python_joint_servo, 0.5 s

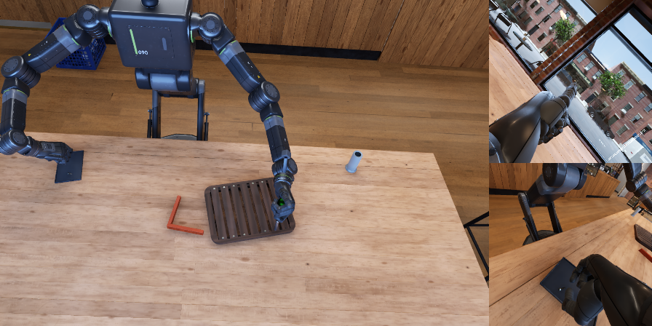R joints 57 53 -63 73 101 -97 -95, 404 -351 796, -16 -16 -98, -43 90 -8, 3, tips 18 33 106, 18 60 108, 6 43 74, -10 40 66, -21 39 59. L joints 49 43 -41 41 10 29 133, 704 443 966, 69 -72 6, -71 -69 -13, 0, tips 65 -95 79, 22 -33 65, 6 -30 63, -11 -27 57, -27 -39 72. Torso joints 282. Base. Camera 1212 330 1881, -61 3 -79, -2 100 6
right.servo_j([0.990, 0.922, -1.094, 1.271, 1.771, -1.694, -1.657])
right.gripper.move(0.003)
right.move_thumb(0.018, 0.033, 0.106)
right.move_index(0.018, 0.060, 0.108)
right.move_middle(0.006, 0.043, 0.074)
right.move_ring(-0.010, 0.040, 0.066)
right.move_little(-0.021, 0.039, 0.059)
left.servo_j([0.861, 0.749, -0.711, 0.719, 0.182, 0.500, 2.313])
left.gripper.move(0.000)
left.move_thumb(0.065, -0.095, 0.079)
left.move_index(0.022, -0.033, 0.065)
left.move_middle(0.006, -0.030, 0.063)
left.move_ring(-0.011, -0.027, 0.057)
left.move_little(-0.027, -0.039, 0.072)
torso.move(0.282)
base.move(0.000, 0.000, 0.000)

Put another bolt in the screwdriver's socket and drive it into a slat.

right.servo_j([0.990, 0.922, -1.093, 1.272, 1.771, -1.694, -1.656])
right.gripper.move(0.004)
right.move_thumb(0.018, 0.034, 0.107)
right.move_ring(-0.010, 0.040, 0.065)
right.move_little(-0.021, 0.039, 0.060)
left.servo_j([0.806, 0.741, -0.639, 0.731, 0.216, 0.555, 2.259])
left.move_thumb(0.064, -0.095, 0.079)
left.move_index(0.022, -0.036, 0.061)
left.move_middle(0.005, -0.034, 0.057)
left.move_ring(-0.011, -0.029, 0.053)
left.move_little(-0.028, -0.039, 0.070)
